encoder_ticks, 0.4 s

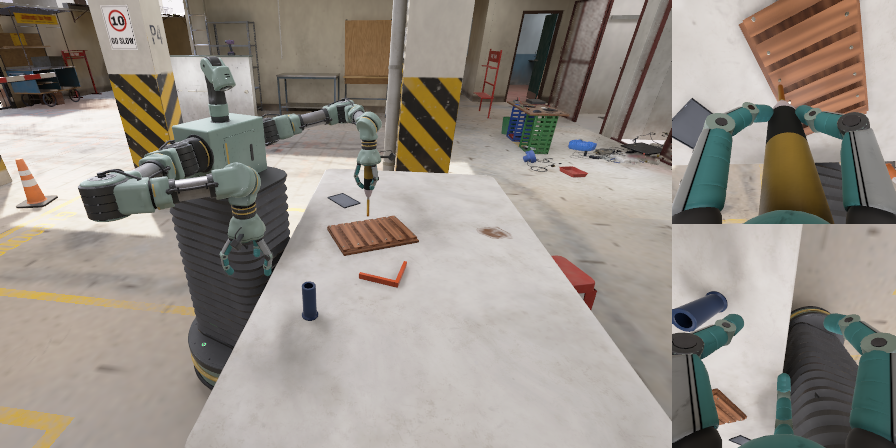R joints 102 66 -98 118 -120 110 20, 411 -339 169, -1 0 -100, -100 7 1, 96, tips 0 -56 147, 48 28 147, -49 28 147. L joints 106 58 -102 109 -115 102 -18, 474 306 182, 6 -4 -100, 80 -60 7, 30, tips 0 23 145, 19 -11 145, -21 -13 146. Torso joints 304. Base. Camera 981 -919 702, -42 78 -47, 88 47 0
3209,2800,937,3390,685,3303,2273,96,0,-56,147,48,28,147,-49,28,147,3249,2705,890,3287,739,3210,1838,30,0,23,145,19,-11,145,-21,-13,146,304,0,0,2048

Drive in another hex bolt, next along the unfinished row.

3208,2802,939,3390,686,3300,2273,96,0,-56,147,49,28,147,-49,28,147,3247,2695,888,3262,746,3213,1821,15,0,-8,126,-18,9,115,18,11,114,304,0,0,2048
